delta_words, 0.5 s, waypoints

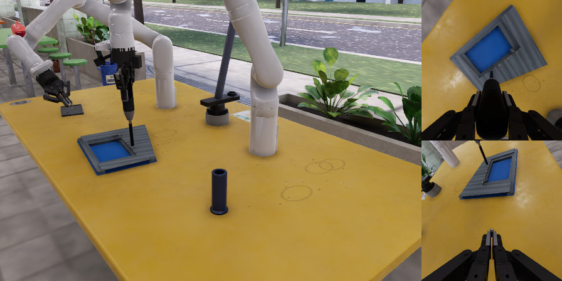R -587 429 1417, 66 67 -34, -69 36 -62, 2. L -276 317 1153, 0 100 1, 13 -1 99, 37. Camera 536, 0 39 92, 100 0 0

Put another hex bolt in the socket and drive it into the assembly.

R right 0 close 2 L left 1 up 8 away 1 tipaway 0 close 37
